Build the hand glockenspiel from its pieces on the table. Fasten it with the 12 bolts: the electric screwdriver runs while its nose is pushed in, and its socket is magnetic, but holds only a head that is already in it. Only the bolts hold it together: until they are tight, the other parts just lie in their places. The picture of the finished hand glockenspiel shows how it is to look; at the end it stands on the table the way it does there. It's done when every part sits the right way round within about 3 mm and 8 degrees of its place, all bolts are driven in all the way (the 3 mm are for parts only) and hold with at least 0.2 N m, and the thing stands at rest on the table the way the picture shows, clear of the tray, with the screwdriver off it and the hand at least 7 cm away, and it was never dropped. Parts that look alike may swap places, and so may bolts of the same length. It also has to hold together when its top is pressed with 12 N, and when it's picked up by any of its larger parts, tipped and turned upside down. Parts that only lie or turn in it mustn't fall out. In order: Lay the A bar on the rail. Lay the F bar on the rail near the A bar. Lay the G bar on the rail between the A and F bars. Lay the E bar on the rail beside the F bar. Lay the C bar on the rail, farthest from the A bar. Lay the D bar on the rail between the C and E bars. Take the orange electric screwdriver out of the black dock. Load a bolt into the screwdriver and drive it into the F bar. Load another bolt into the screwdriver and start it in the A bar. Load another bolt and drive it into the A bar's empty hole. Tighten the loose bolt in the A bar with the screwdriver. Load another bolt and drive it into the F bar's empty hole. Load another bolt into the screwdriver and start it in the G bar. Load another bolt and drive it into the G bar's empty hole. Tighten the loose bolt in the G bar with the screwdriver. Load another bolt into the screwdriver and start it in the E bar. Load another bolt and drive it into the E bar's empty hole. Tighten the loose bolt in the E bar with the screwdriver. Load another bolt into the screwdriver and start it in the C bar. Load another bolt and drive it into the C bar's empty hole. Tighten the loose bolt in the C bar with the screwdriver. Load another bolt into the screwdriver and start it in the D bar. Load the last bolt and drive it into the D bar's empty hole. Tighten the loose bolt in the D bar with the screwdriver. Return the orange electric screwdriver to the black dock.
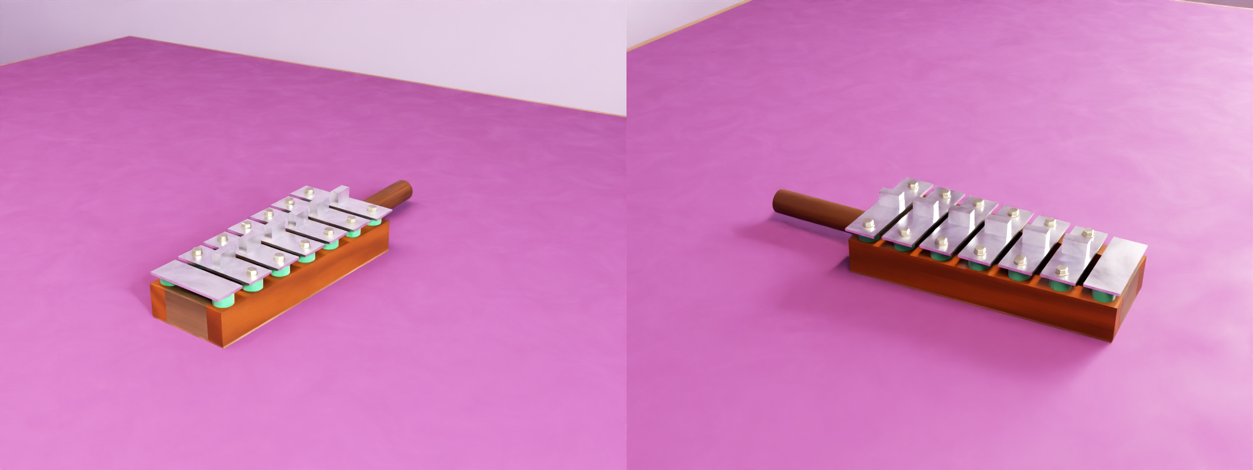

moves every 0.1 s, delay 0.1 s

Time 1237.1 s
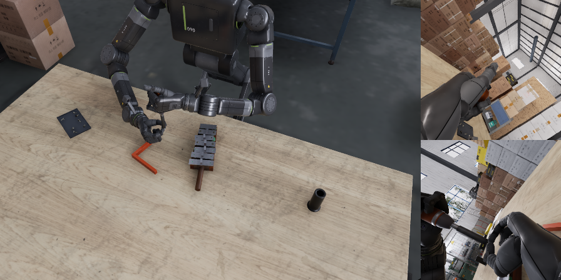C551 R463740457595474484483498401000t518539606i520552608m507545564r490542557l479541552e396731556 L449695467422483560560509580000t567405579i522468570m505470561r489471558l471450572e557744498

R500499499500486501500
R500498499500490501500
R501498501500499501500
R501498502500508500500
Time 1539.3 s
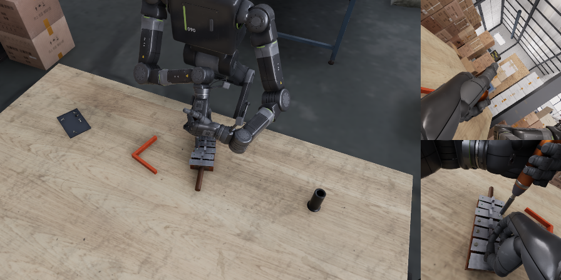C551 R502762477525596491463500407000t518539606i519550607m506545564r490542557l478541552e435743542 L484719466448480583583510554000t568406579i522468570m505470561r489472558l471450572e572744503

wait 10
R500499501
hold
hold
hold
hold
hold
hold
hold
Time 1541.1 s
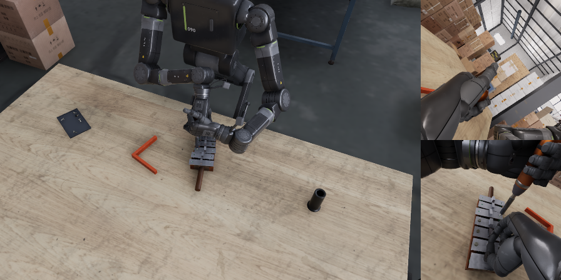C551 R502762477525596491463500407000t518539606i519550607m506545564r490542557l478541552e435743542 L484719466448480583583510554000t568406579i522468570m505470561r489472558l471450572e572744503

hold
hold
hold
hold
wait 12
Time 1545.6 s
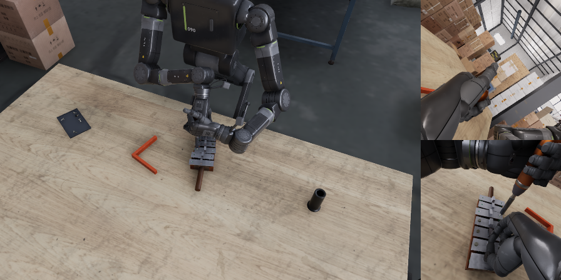C551 R502762477525596491463500407000t518539606i519550607m506545564r490542557l478541552e435743542 L484719466448480583583510554000t568406579i522468570m505470561r489472558l471450572e572744503

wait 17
L499499501
L499500501
L499501501
L499501501
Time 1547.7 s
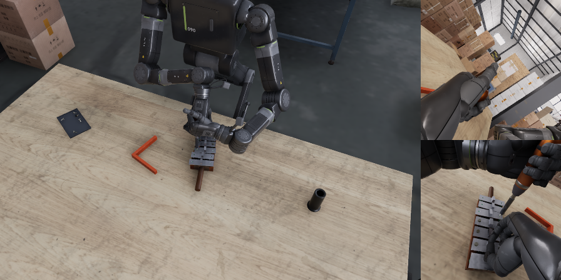C551 R502762477525596491463500407000t518539606i519550607m506545564r490542557l478541552e435743542 L484719466448480583583510554000t568406579i522468570m505470561r489472558l471450572e572744503

hold
L499500500
hold
hold
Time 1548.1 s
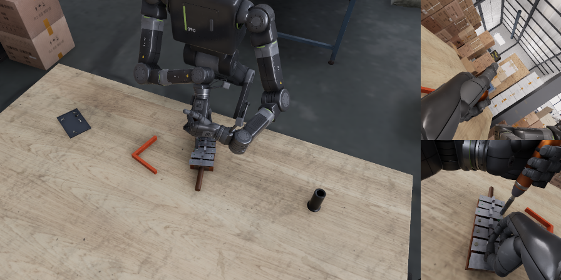C551 R502762477525596491463500407000t518539606i519550607m506545564r490542557l478541552e435743542 L484720466448480583583510554000t568406579i522468570m505470561r489472558l471450572e572744503

L500499501
L501499502
L500500503
hold
L498499501
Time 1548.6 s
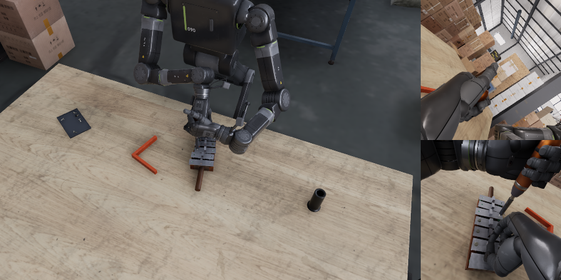C551 R502762477525596491463500407000t518539606i519550607m506545564r490542557l478541552e435743542 L484720466448480583583510554000t568406579i522468570m505470561r489472558l471450572e572745503

L498498500
L498498499
L499498499
hold
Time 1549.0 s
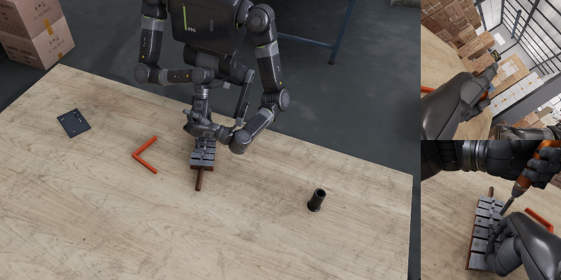C551 R502762477525596491463500407000t518539606i519550607m506545564r490542557l478541552e435743542 L484720466448480583583510554000t568406579i522468570m505470561r489472558l471450572e571744503

L500499501
L500499502
L500500502
hold
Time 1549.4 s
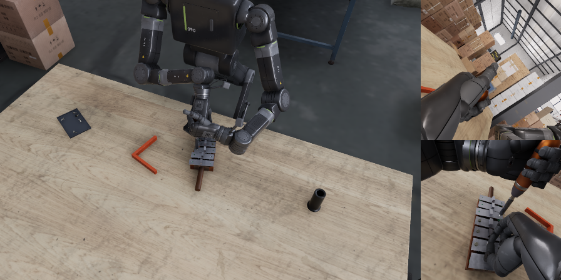C551 R502762477525596491463500407000t518539606i519550607m506545564r490542557l478541552e435743542 L484720466448480583583510554000t568406579i522468570m505470561r489472558l471450572e572744503

hold
hold
hold
hold
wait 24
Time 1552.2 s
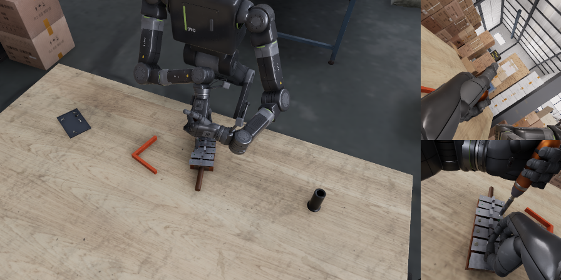C551 R502762477525596491463500407000t518539606i519550607m506545564r490542557l478541552e435743542 L484720466448481583583511554000t568406579i522468570m505470561r489472558l471450572e572744503

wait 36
L499499500
hold
L499498501
L499498502
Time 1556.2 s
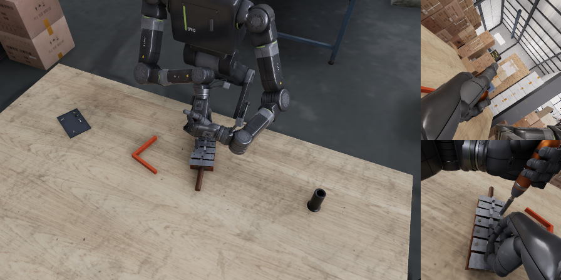C551 R502762477525596491463500407000t518539606i519550607m506545564r490542557l478541552e435743542 L484720466448481583583510554000t568406579i522468570m505470561r489472558l471450572e572744503

L499498503
L498498503
L498498503
L498499503
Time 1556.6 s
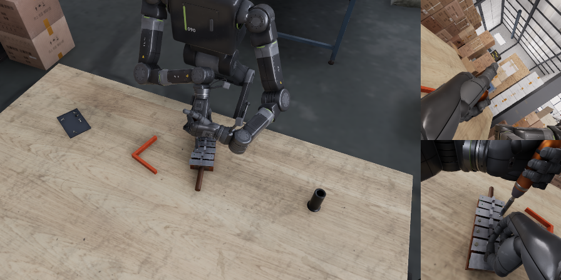C551 R502762477525596491463500407000t518539606i519550607m506545564r490542557l478541552e435743542 L484720467448480583583510554000t568406579i522468570m505470561r489472558l471450572e572745503

L498499503
L498499503
hold
L500500502
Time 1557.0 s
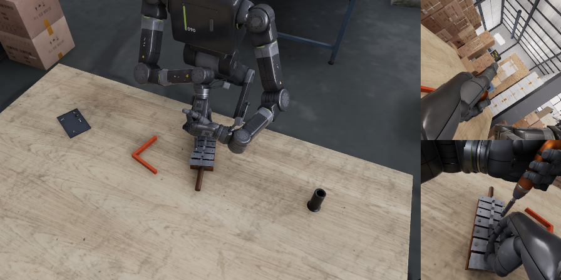C551 R502762477525596491463500407000t518539606i519550607m506545564r490542557l478541552e435743542 L483720467448480583583510554000t568406579i522468570m505470561r489472558l471450572e572745504

L500501501
L499501501
L499501500
L499501500
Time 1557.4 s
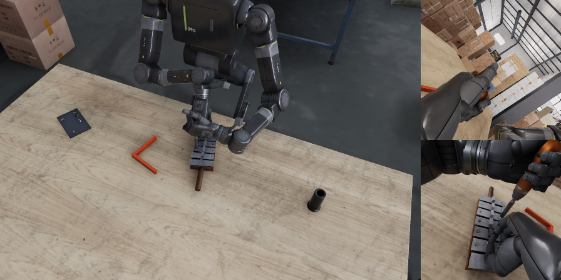C551 R502762477525596491463500407000t518539606i519550607m506545564r490542557l478541552e435743542 L483721467448480583583510554000t568406579i522468570m505470561r489472558l471450572e571745504

L500500501
L501500501500500499500
L501500502
hold
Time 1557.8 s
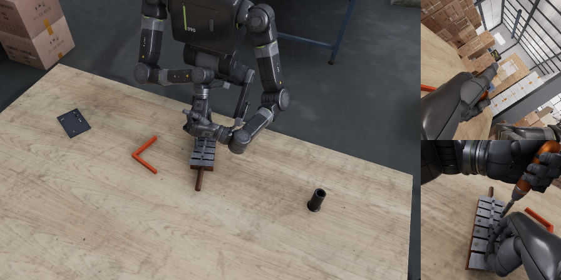C551 R502762477525596491463500407000t518539606i519550607m506545564r490542557l478541552e435743542 L484721467448480583583510554000t568406579i522468570m505470561r488472558l471450572e572745504

L499500502
L498500502
L498500501
L498499500
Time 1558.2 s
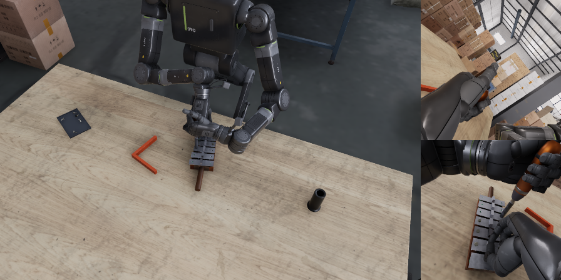C551 R502762477525596491463500407000t518539606i519550607m506545564r490542557l478541552e435743542 L483721468448481584584510554000t568406579i522468570m505470561r489472558l471450572e572745504

hold
L499499500
L500499500
hold
L500499501
hold
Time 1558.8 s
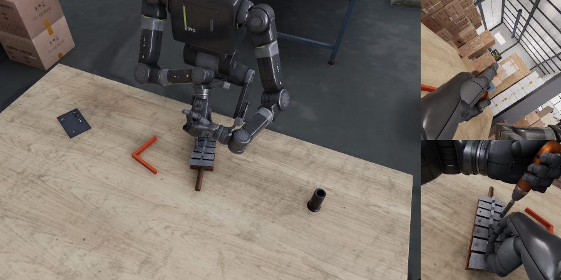C551 R502762477525596491463500407000t518539606i519550607m506545564r490542557l478541552e435743542 L483721468448481583583510554000t568406579i522468570m505470561r489472558l471450572e572745504

L499500502
hold
L499500501
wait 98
R499501501 L500502500
R498502501 L500503500
R498504500 L499505501
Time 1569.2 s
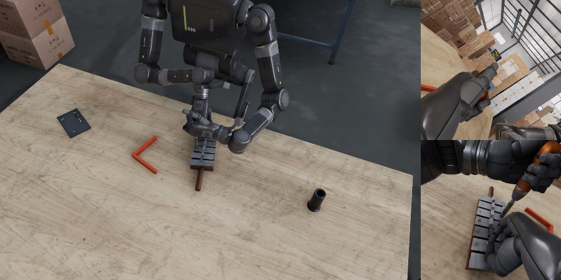C551 R502763477525596491463500407000t518539606i519550607m506545564r490542557l478541552e434743542 L484722468448481584584510554000t568406579i522468570m505470561r489472558l471450572e571745504

R499504500 L499505501
R500504500 L499506501
R500503500
R499503500
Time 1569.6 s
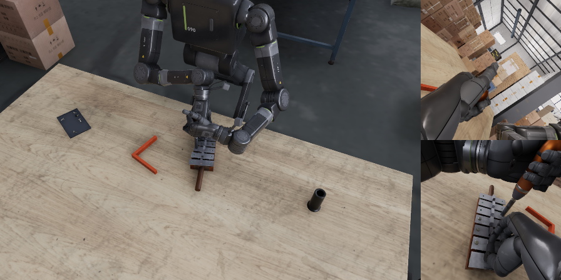C551 R502764477525596490463500407000t518539606i519550607m506545564r490542557l478541552e434743543 L483723468448482584584511554000t568406579i522468570m505470561r489472558l471450572e571745504

R499503500 L500504499
hold
hold
L499503499
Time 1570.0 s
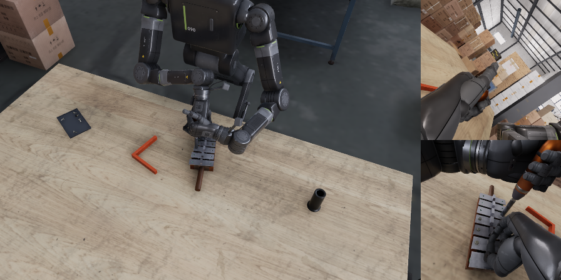C551 R502764477525596490463500407000t518539606i519550607m506545564r490542557l478541552e434743543 L484723468448482584584511554000t568406579i522468570m505470561r489472558l471450572e571745504

L499502499
L499500499
L499498499
L499498499
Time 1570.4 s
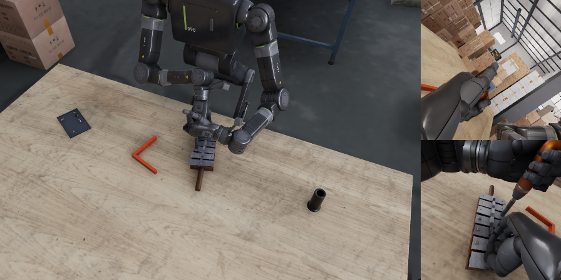C551 R502764477525596490463500407000t518539605i519550607m506545564r490542557l478541552e434743543 L484722468448482584584511554000t568406579i522468570m505470561r489472558l471450572e571745504

L499498499
hold
hold
hold
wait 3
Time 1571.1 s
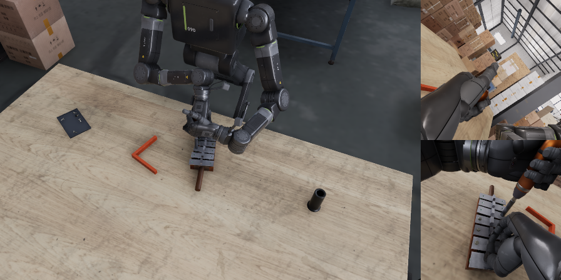C551 R502764477525596490463500407000t518539605i519550607m506545564r490542557l478541552e434743543 L484722468448481583584510554000t568406579i522468570m505470561r489472558l471450572e571745504

hold
hold
hold
hold
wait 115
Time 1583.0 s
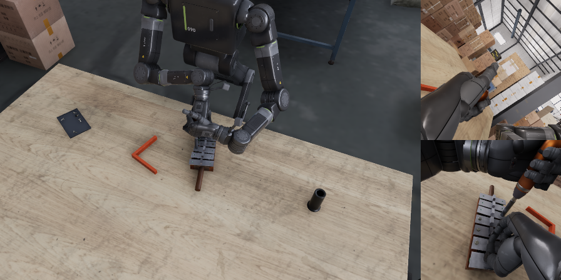C551 R502764477525596490463500407000t518539605i519550607m506545564r490542557l478541552e434743543 L483722468448481583584510554000t568406579i522468570m505470561r489472558l471450572e571745504

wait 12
L499499500
L499497500
L499495500
L499490500
L500487500
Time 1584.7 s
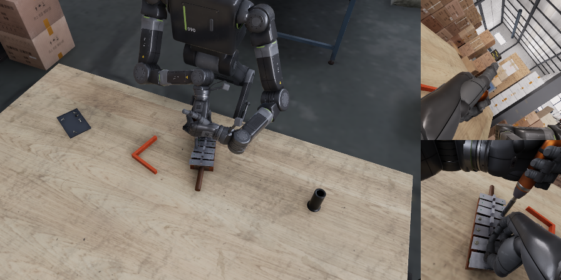C551 R502764477525596490463500407000t518539605i519550607m506545564r490542557l478541552e434743543 L483720467448480583584510554000t568406579i522468570m505470561r488472558l471450572e571745504

L499489501
L499492501
hold
hold
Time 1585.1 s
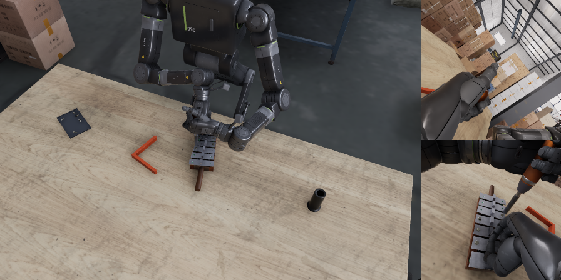C551 R502764477525596490463500407000t518539605i519550607m506545564r490542557l478541552e434743543 L483717468448480583584510554000t568406579i522468570m505470561r488472558l471450572e572744503

L499499500
hold
hold
hold
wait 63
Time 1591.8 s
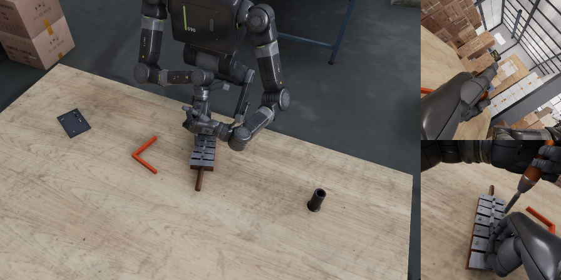C551 R502764476525596490463500407000t518539605i519550607m506545564r490542557l478541552e434743543 L483717467448480583583510554000t568406579i522468570m505470561r488472558l471450572e572744503

hold
hold
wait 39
R499501501
R498498501
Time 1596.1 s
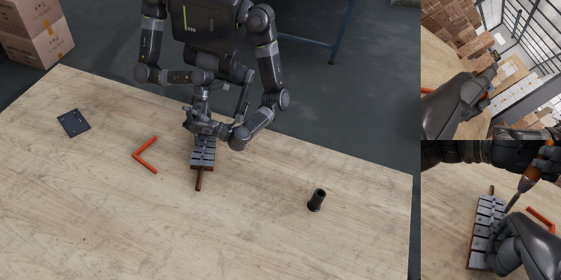C551 R502764476525596490463500407000t518539605i519550607m506545564r490542557l478541552e434743543 L483717467448480583583510554000t568406579i522468570m505470561r488472558l471450572e572744503

R494493501500501501500
R489488501
R478486502500501501500t500502499i500499499m500500501r500500501l500500501e484495498
R467488502500502502500t500498500i500505500m500498504r500498503l501499504
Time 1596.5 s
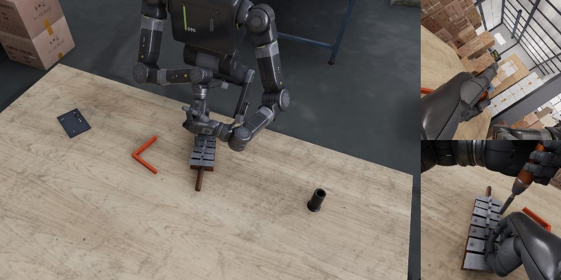C551 R498761477524597490462500408000t518540606i519550607m506545564r490542557l478541552e431743543 L483717467448480583583510554000t568406579i522468570m505470561r488472558l471450572e572745503

R455492502500503503500t500494501i499510501m500497506r500499506l501497504
R449496502501503503500t500493501i499510501m500500507l501498505
R444497503501503503500m500501505r500500503l500499504e461493516
R444497503501503503500i499503500m500501504r500500502
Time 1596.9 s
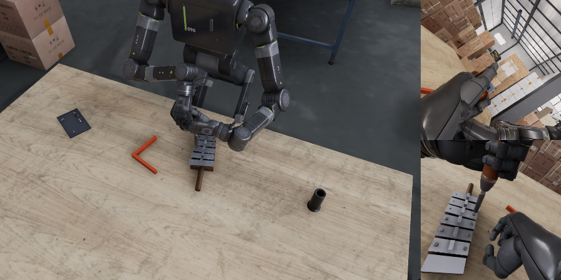C551 R478759477519598490458499409004t518533607i518561608m507543572r490541563l479539558e418741547 L483717467448480583583510554000t568406579i522468570m505470561r488472558l471450572e572744503

R443496503501503503500r500500502
R444497502500503503500r500500502l500500501e463488520
R444498503500503503500
R443499503501503503500
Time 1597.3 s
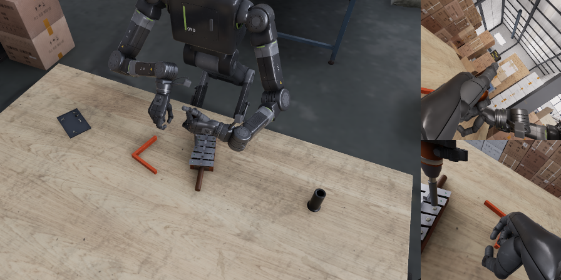C551 R454758478515598490454498411005t518532607i518562608m507543574r490541565l479539559e402736556 L483717467448480583583510554000t568406579i522468570m505470561r488472558l471450572e572744503

R444500504501503503500r500500501
R444501505500503503500
R444503506500503504500e471482528
R442505505501503504500
